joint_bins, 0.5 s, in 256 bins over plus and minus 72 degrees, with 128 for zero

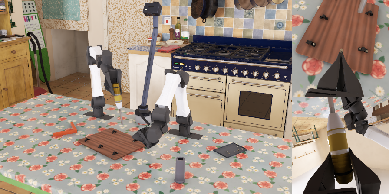R joints 49 -11 105 17 85 3, 330 36 1040, 55 76 -35, -79 61 8, 36. L joints -2 19 114 53 41 78, 369 155 842, -3 -75 -66, -99 11 -8, 1. Camera 1764 1012 1600, -83 -47 -32, -49 87 -1

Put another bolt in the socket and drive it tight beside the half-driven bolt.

128 128 128 128 128 128 89 148 130 129 125 115 140 0
